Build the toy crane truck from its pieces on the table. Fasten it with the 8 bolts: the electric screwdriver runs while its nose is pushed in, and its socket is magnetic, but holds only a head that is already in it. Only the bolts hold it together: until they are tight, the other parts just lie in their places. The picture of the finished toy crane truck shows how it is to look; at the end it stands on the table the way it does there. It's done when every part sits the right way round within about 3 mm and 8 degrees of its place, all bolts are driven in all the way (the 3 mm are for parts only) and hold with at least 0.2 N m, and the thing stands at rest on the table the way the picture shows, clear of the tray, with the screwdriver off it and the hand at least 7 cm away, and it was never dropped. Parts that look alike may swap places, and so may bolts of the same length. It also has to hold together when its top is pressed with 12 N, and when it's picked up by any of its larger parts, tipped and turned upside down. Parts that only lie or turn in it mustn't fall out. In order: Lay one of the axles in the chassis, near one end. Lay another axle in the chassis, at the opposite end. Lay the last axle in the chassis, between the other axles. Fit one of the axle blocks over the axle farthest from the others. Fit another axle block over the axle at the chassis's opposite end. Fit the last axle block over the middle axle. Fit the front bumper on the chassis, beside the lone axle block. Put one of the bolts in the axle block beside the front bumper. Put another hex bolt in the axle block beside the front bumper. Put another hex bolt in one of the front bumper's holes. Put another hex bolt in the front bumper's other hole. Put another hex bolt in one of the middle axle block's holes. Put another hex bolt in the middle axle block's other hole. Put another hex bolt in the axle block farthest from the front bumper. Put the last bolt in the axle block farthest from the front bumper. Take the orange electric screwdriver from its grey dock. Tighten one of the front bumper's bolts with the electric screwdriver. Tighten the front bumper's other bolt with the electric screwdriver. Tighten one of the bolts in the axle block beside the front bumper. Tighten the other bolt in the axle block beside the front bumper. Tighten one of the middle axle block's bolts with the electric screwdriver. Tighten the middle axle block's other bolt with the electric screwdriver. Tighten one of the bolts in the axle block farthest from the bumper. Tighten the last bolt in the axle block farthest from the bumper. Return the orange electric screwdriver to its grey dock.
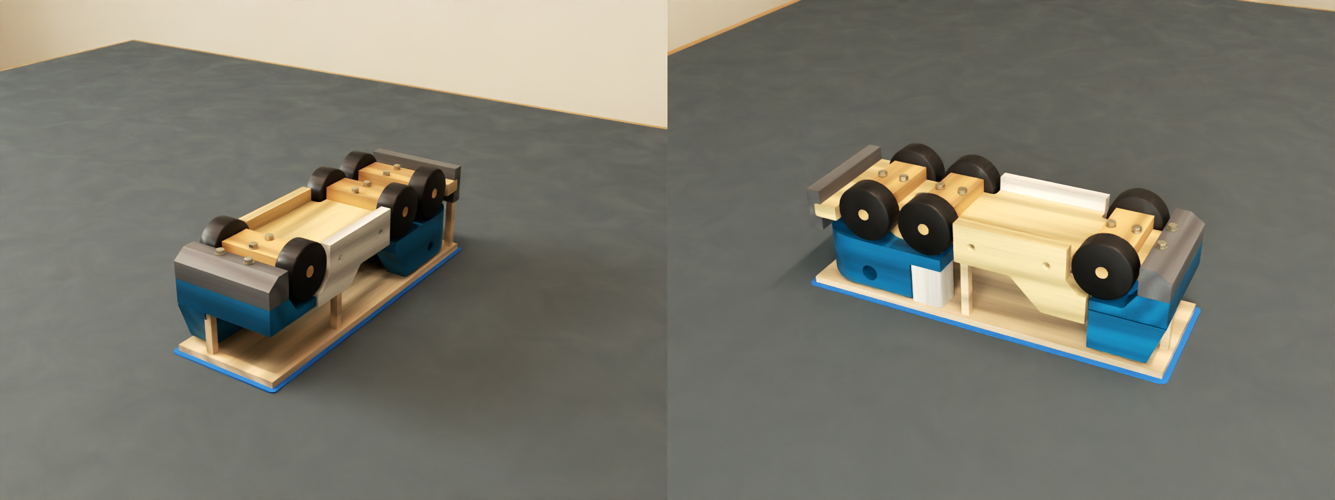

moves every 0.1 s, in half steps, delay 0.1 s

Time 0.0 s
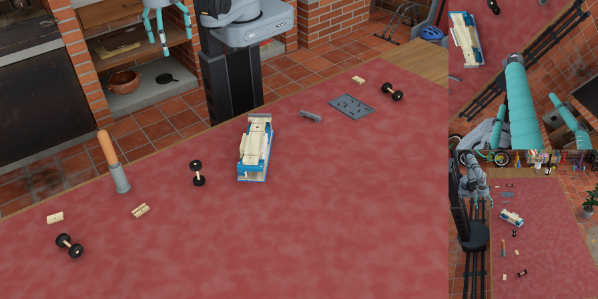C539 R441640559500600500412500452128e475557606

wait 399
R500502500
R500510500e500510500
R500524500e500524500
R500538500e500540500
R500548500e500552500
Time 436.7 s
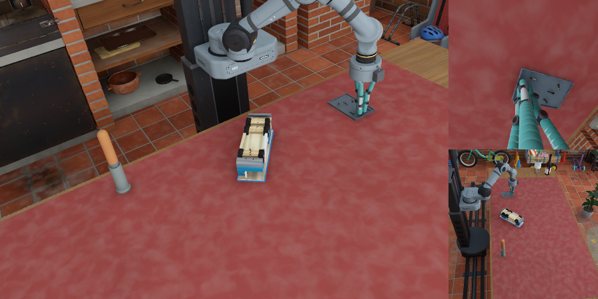C539 R598722558500600500400500501008e553613573

R504504492
R504504492
R504504492
R504500494
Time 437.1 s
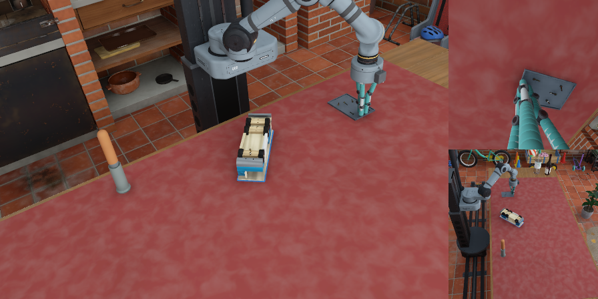C539 R599723556500600500400500501008e554614572

R504498496
R504496498
hold
hold
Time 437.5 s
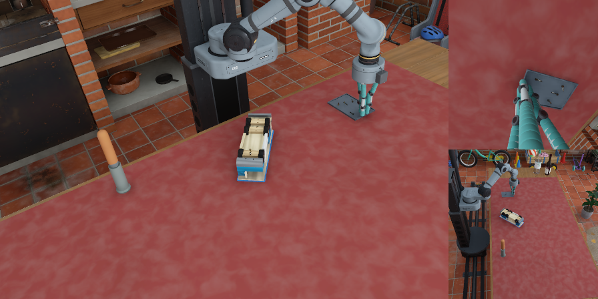C539 R600722555500600500400500501008e554614572

R500500500500500500492
hold
hold
hold
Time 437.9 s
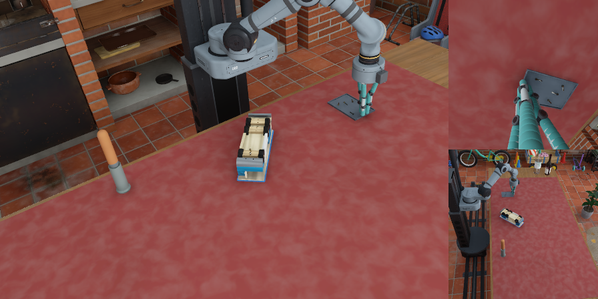C539 R600722555500600500400500501007e554614572

hold
hold
hold
R498494502
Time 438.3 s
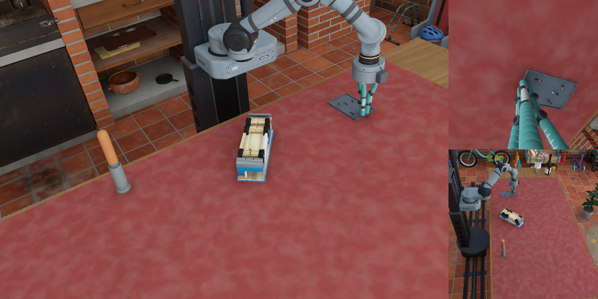C539 R600722555500600500400500501006e554614572

R496484504
R494480510
R492482514
R494490512
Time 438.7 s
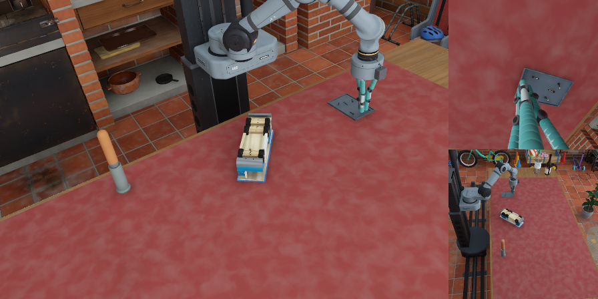C539 R599719557500600500400500501006e553612573

R496496504
hold
hold
hold
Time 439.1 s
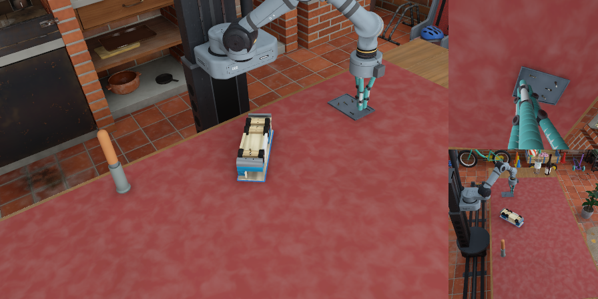C539 R598718558500600500400500501006e552611574

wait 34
R498490498
R494470496
R484446490
R474428484
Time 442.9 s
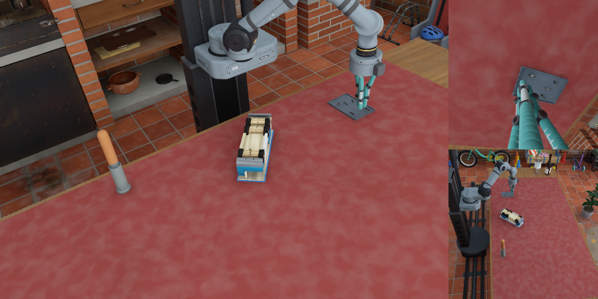C539 R597715558500600500400500501006e550609574

R460426477502504502500
R441440465502508502500
R427458453500512502500
R417476446500514502500
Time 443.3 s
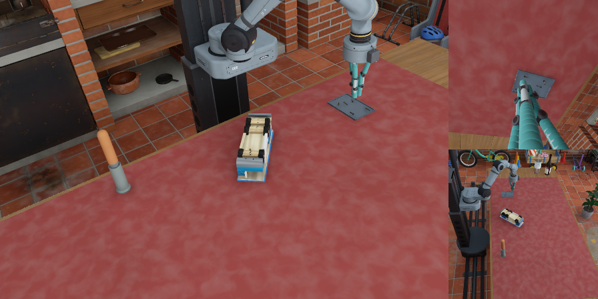C539 R589700552501600500400501504006e539600573

R413486446500514502500
R413494446500514502500
R413496446500516502500
R413498446500516502500
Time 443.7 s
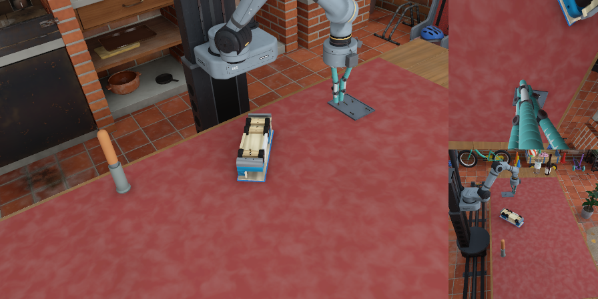C539 R570697540500600500401500514006e525595568

R413498448500516500500
R413500448500516500500
R415500446500514500500e446500475
R415502446500514502500
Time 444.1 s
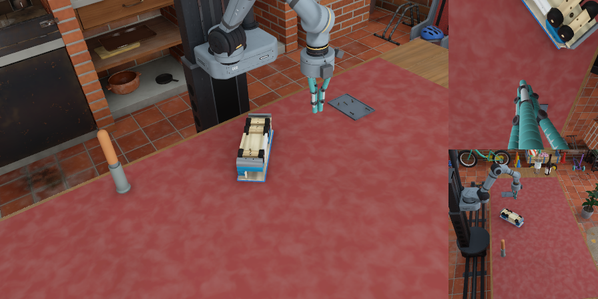C539 R551696529501600500404501526006e513593564

R415502446500516502500
R415502448500516500500
R415502448500516500500
R415502446500516502500
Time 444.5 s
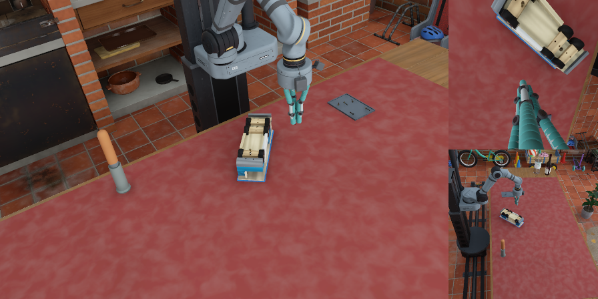C539 R532697517500600500407500537006e502594558

R415500444498514502500
R415500444498514500500
R415498444498516500500
R415496444500516500500
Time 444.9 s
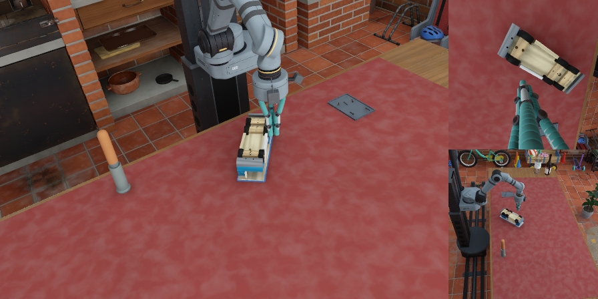C539 R513697504500600500412500548006e492595552

R417498446500514502500
R423506451498514502500
R441516463498510502500
R470530481498506500500
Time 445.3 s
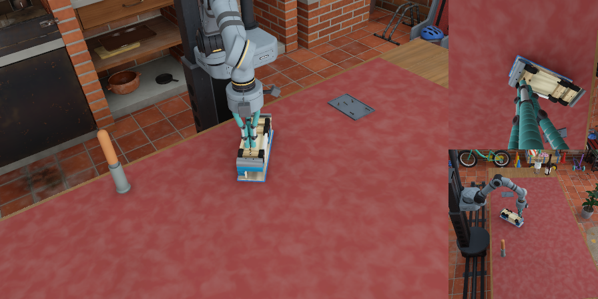C539 R495697493500600501418500558006e483599545

R490532494
R500518500
hold
hold
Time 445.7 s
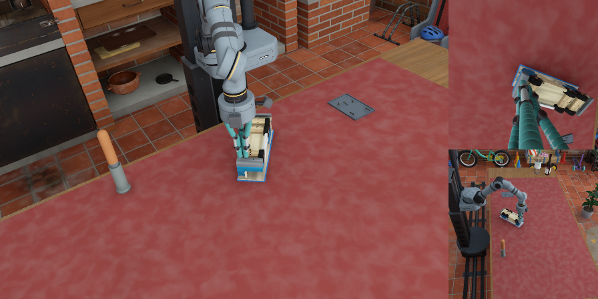C539 R491702490500600500420500560006e481602542

hold
hold
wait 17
R502504500
R506506502
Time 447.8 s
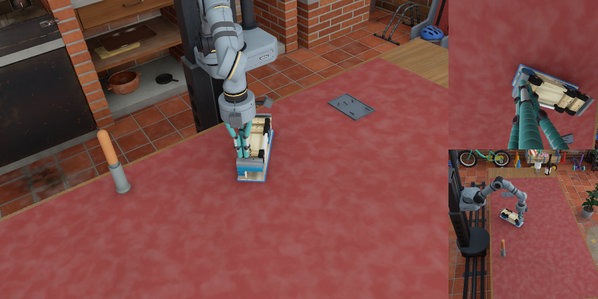C539 R491702490500600500420500560006e481602542

R508506504
R506506504
R504506502
hold
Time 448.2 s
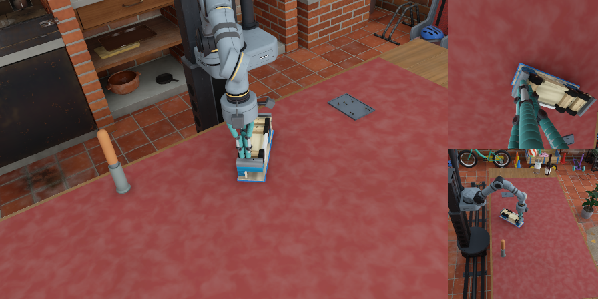C539 R492704491500600500420500560006e482602542

R500504500
hold
hold
R500502500
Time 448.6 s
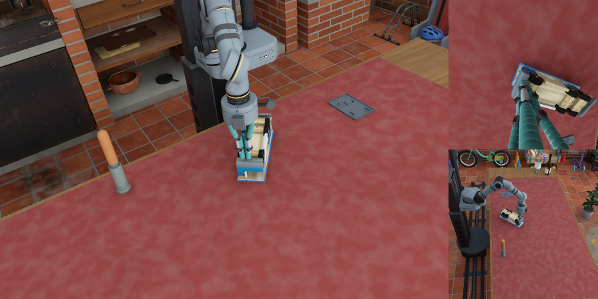C539 R492704491500600500420500560006e482602542

R500506502
R502508502
hold
hold
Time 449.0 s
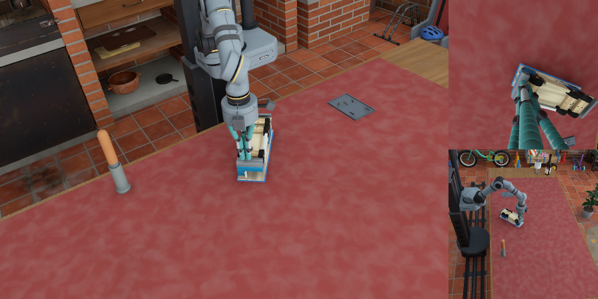C539 R492705491500600500420500560006e482602542

hold
R500500500
hold
hold
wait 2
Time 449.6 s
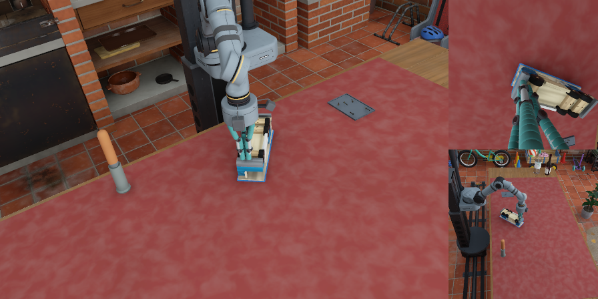C539 R492705491500600500420500560006e483603542

hold
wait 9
R500500502500500500514
R502500502500500500505
hold
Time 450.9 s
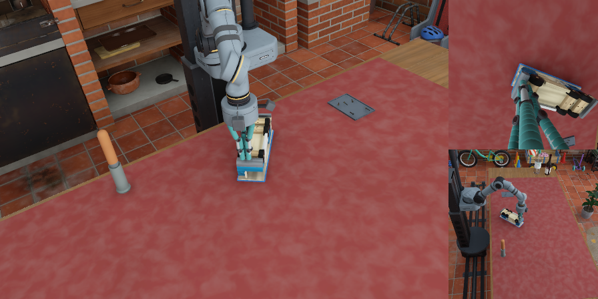C539 R492705491500600500420500560009e482603542

hold
hold
hold
hold
